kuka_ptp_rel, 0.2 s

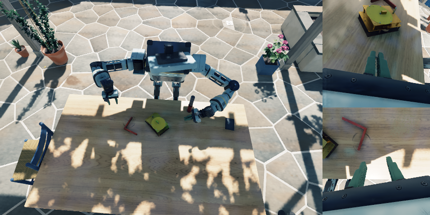R joints 126 76 -72 115 -83 105 -154, 439 -403 1037, 13 1 -99, 24 -97 3, 47. L joints 77 68 -62 115 116 -47 128, 448 184 867, 9 -82 -56, -98 -18 10, 6. Torso joints 376. Base. Camera 1118 22 2187, -50 -4 -86, -8 100 0

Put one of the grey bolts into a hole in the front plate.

L: PTP_REL {A1 -1.56, A2 -5.12, A3 0.56, A4 -0.25, A5 -0.34, A6 4.05, A7 -1.26}
L: GRIP(0.2)
